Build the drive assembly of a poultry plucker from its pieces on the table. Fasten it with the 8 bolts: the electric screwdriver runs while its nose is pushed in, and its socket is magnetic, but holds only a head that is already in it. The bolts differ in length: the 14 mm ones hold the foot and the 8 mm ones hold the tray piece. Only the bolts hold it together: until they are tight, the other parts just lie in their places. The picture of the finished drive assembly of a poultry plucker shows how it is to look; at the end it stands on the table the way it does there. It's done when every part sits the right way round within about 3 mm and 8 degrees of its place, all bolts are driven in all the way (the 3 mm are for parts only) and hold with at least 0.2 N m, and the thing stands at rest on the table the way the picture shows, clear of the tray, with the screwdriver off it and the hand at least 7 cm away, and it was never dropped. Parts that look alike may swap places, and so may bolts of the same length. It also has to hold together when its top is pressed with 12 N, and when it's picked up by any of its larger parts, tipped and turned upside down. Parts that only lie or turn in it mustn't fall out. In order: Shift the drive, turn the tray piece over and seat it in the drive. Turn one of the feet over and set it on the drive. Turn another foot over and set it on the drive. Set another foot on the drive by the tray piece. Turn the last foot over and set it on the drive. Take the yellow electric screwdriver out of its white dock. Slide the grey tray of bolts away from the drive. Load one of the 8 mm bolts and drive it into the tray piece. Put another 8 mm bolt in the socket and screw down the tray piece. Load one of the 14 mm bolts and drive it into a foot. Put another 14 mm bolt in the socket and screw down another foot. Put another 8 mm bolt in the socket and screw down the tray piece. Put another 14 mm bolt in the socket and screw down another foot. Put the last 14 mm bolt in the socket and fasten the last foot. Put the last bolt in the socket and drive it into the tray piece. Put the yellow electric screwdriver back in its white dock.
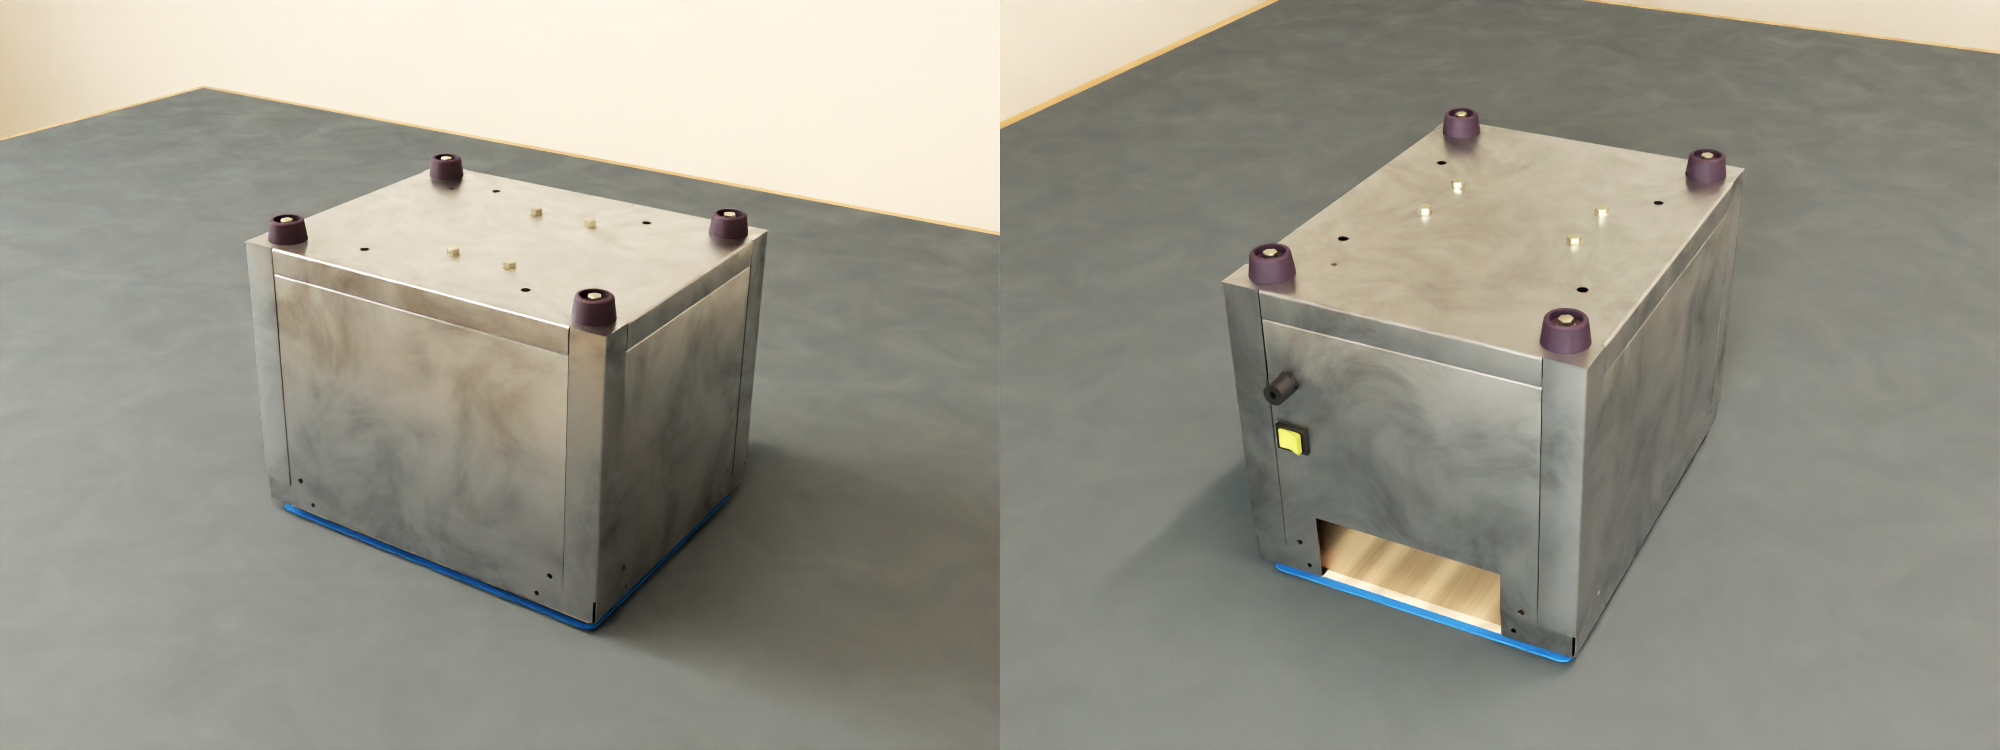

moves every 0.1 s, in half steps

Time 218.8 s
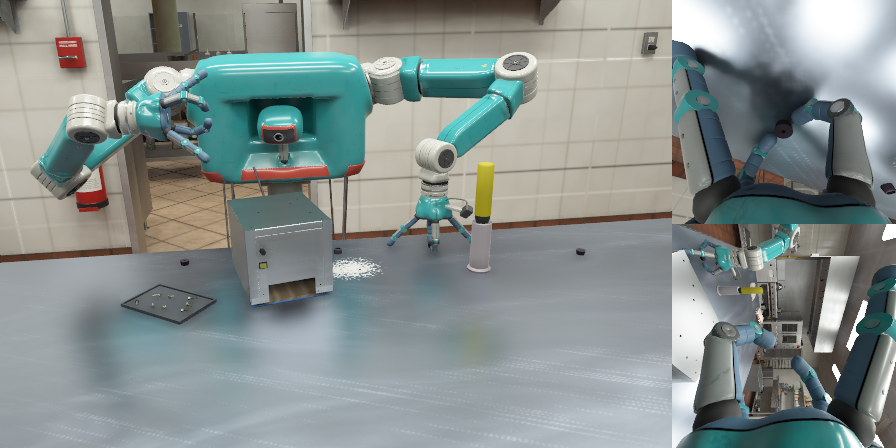C520 R444537495599499514509430430028t500479611i596500609m500520611r407500611e349572535 L555620536500600500497500400027t500520611i596500609m500480611r404500608e605530572

Lt500496500m500505500
Lt500496500m500505500
Lt500496500m500505500
Lt500500499m500502499
Lt500498498i499500501m500505497r503500502
Lt500497497i495500504m500506495r505500504
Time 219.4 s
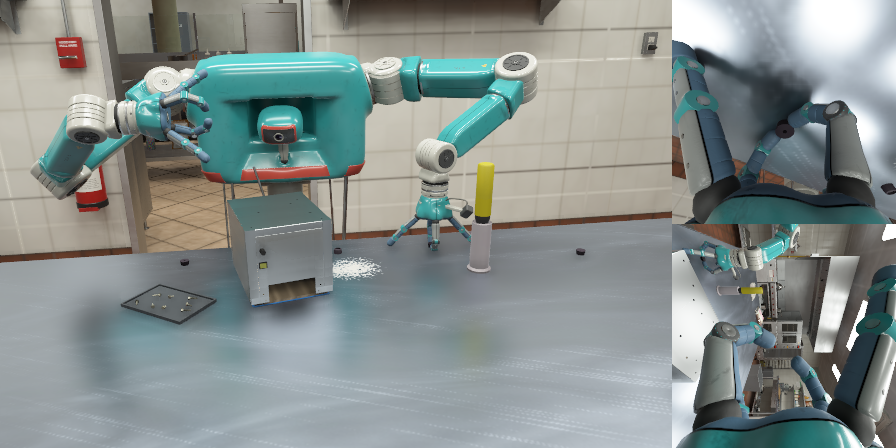C520 R444537495599499514509430430028t500479611i596500609m500520611r407500611e349572535 L555621536500600500497500400016t500515611i596500609m500486611r405500609e605530572

Lt500496498i493500505r505500504
Li494500505m500505497r505500504
Li495500504m500504498r505500504
Li495500504r505500504
L499494502r506500504
